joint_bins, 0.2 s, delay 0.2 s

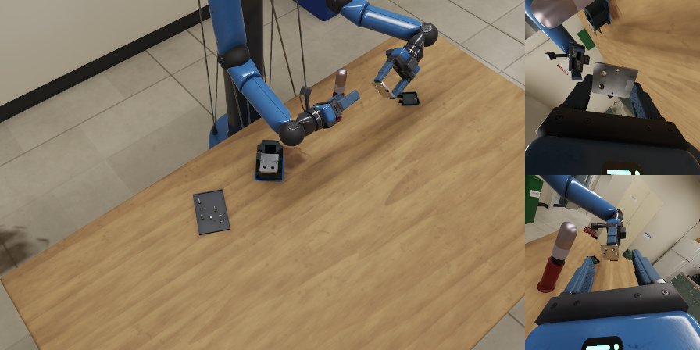R joints 6 3 83 90 -97 42, 450 -34 230, 0 100 0, 71 0 71, 68. L joints 17 3 91 70 -98 -40, 476 120 195, 17 -93 -34, 61 37 -70, 68. Torso joints 742. Base. Camera 1140 -924 1359, -45 37 -81, 63 77 -1

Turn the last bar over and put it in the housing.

128 128 128 128 128 128 184 113 128 120 151 131 120 159 128 128 128 128
